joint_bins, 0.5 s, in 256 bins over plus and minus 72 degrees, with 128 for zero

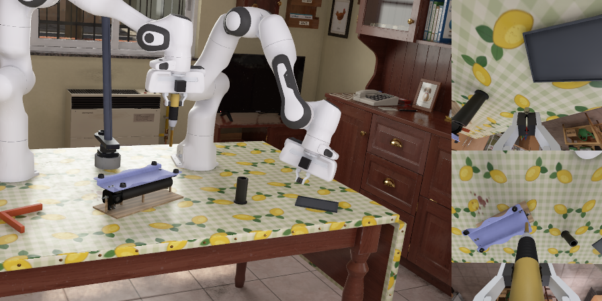R joints 62 3 -2 116 0 62 60, 341 126 327, 0 -1 -100, 0 100 -1, 31. L joints -28 21 4 128 24 41 -95, 541 536 94, 0 -32 -95, 77 60 -20, 2. Camera 2086 -572 699, -85 45 -27, 44 89 9

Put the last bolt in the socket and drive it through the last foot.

125 157 129 81 129 146 126 0 129 118 129 136 148 144 165 9
